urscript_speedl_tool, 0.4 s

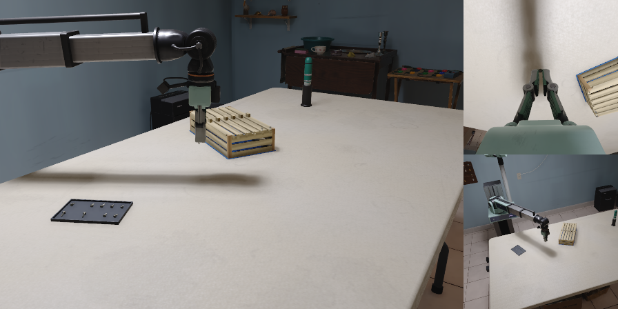R -81 339 1052, -4 100 1, 2 -1 100, 6. Base. Camera 449, 0 35 94, 100 1 0

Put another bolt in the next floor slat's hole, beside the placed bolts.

speedl(in_tool([-0.084, 0.095, -0.018, -0.09, 0.33, 0.63]), a=5)
rq_move(255)
set_base([0.000, 0.000, 0.000])
